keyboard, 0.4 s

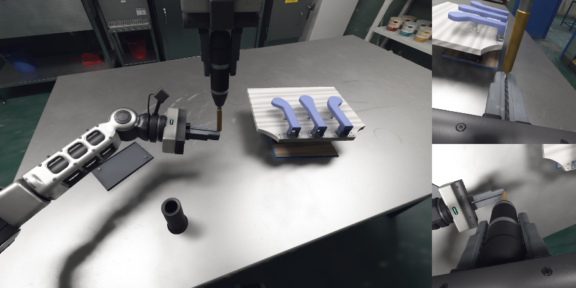R 7 172 345, 1 100 0, 100 -1 3, 37. L -4 344 342, 98 21 6, 7 0 -100, 2. Base. Head -4 48. Camera 1221, 0 74 67, 100 0 0

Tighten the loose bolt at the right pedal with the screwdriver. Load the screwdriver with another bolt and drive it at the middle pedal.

R> f10 x10 L> x2
